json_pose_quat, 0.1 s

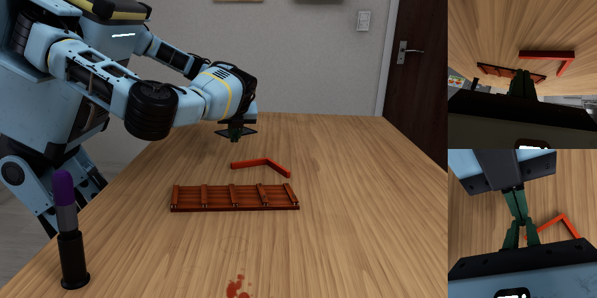R 482 23 104, -10 56 -82, 99 17 0, 15. L 479 40 86, 11 -66 -75, 99 17 0, 2. Base. Camera 581 -1079 431, -11 94 -32, 99 12 1
{"right": {"position": [0.482, 0.023, 0.104], "rotation": [0.230, -0.614, -0.730, -0.192], "gripper": 0.015}, "left": {"position": [0.479, 0.040, 0.086], "rotation": [0.273, 0.602, 0.715, -0.229], "gripper": 0.002}, "base": [0.000, 0.000, 0.000]}

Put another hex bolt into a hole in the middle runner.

{"right": {"position": [0.482, 0.023, 0.103], "rotation": [0.233, -0.613, -0.729, -0.195], "gripper": 0.000}, "left": {"gripper": 0.000}}
